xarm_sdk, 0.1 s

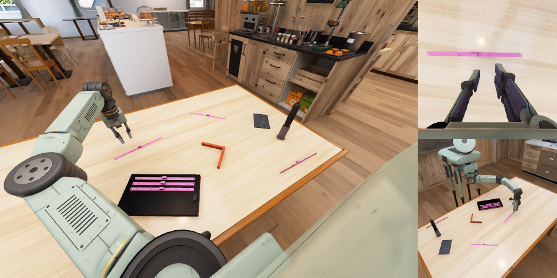R 877 74 83, 0 0 -100, -15 99 0, 30. Base. Head -30 45. Camera 226 -41 576, 61 -35 -71, -50 -87 0
arm.set_servo_cartesian([877.3, 73.6, 83.1, -179.9, -0.2, -171.3])
arm.set_gripper_position(214)
base.move(0.0, 0.0, 0.0)
head.move(-30.0, 45.1)

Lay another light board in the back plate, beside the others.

arm.set_servo_cartesian([877.4, 74.0, 83.3, -179.9, -0.2, -171.3])
base.move(-0.2, -7.0, 0.0)
